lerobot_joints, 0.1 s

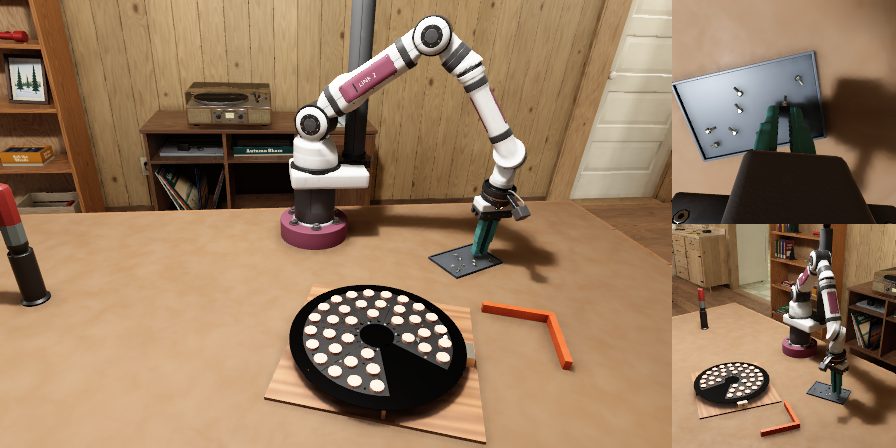R joints -63 45 100 -2 45 -140, 158 374 28, -12 0 -99, -6 100 0, 10. Camera 951 -117 520, -88 16 -46, 16 99 4
{"j1.pos": -63.4, "j2.pos": 45.1, "j3.pos": 99.7, "j4.pos": -2.1, "j5.pos": 45.5, "j6.pos": -139.5, "grip.pos": 13}

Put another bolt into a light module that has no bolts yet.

{"j1.pos": -63.5, "j2.pos": 45.3, "j3.pos": 99.8, "j4.pos": -1.9, "j5.pos": 45.0, "j6.pos": -139.5, "grip.pos": 13}
